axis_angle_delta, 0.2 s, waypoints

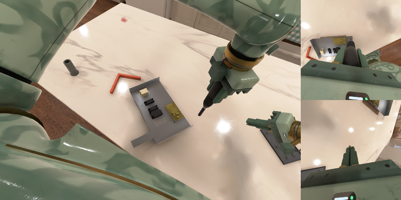R 497 -212 99, 26 64 -72, 12 72 69, 2. L 418 -24 269, -1 1 -100, -80 -60 0, 35. Base. Head 28 58. Camera 127 32 600, 47 25 -85, 47 -88 0

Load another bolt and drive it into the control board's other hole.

right position: -1.4 2.4 0.6; rotation: 0.56 0.51 -0.65 22.9; gripper: 0.0
left position: 0.5 -1.4 0.8; rotation: -0.10 -0.05 -0.99 4.0; gripper: 2.5
base: 0.0 0.0 0.0
head: -0.1 0.0
